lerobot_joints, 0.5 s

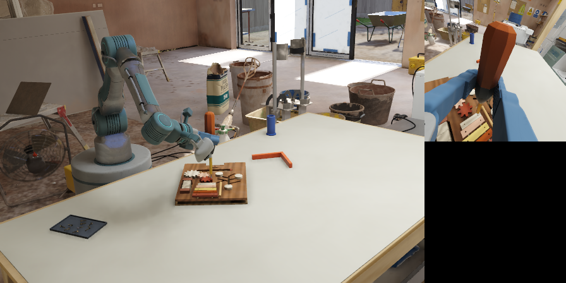R joints 15 35 92 62 88 51, 595 79 200, -2 92 -40, 100 2 -2, 33. Torso joints 16. Base. Camera 1688 -878 713, -71 62 -34, 67 74 -5
{"j1.pos": 14.6, "j2.pos": 34.5, "j3.pos": 92.3, "j4.pos": 61.6, "j5.pos": 87.9, "j6.pos": 51.2, "grip.pos": 37, "t1.pos": 15.8, "forward.pos": 0.0, "left.pos": 0.0, "turn_left.pos": 0.0}

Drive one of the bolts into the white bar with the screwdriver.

{"j1.pos": 14.2, "j2.pos": 36.5, "j3.pos": 91.9, "j4.pos": 62.5, "j5.pos": 88.8, "j6.pos": 48.4, "grip.pos": 22, "t1.pos": 15.9, "forward.pos": 0.0, "left.pos": 0.0, "turn_left.pos": 0.0}
